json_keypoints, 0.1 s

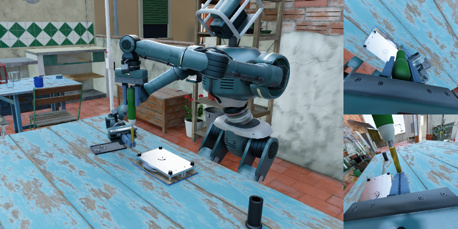R 521 -67 111, 17 98 -14, 98 -17 0, 2. L 520 -59 279, 1 0 -100, 50 -87 1, 34. Base. Camera 1112 856 567, -62 -72 -30, -76 65 1
{"right": {"points": [499.9, -184.1, 127.5, 509.6, -65.1, 111.3, 531.6, -69.0, 111.2]}, "left": {"points": [518.1, -58.9, 399.4, 533.2, -82.1, 279.5, 506.4, -35.2, 279.2]}, "base": [0.0, 0.0, 0.000]}

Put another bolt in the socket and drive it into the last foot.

{"right": {"points": [500.1, -184.3, 129.4, 510.8, -65.4, 114.1, 530.5, -68.8, 114.0]}, "left": {"points": [517.8, -59.2, 397.2, 524.5, -67.2, 277.2, 514.6, -49.8, 277.2]}}
